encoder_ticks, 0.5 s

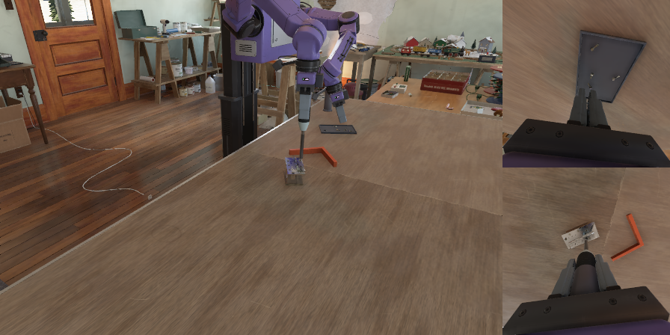R joints 143 43 -6 79 -16 -67 -16, 504 -533 212, 0 0 -100, -36 93 0, 34. L joints 88 -4 63 83 47 83 -80, 470 -75 57, 33 11 -94, -46 89 -6, 8. Torso joints 773. Base. Camera 920 -1443 524, -50 74 -45, 83 55 0
3676,2534,1978,2951,1867,1280,1864,34,3047,1999,2762,2987,2577,2992,1135,8,773,0,0,2048

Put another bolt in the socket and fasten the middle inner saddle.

3685,2534,1977,2953,1867,1273,1868,1,3032,1990,2761,2951,2615,2988,1054,9,769,0,0,2048
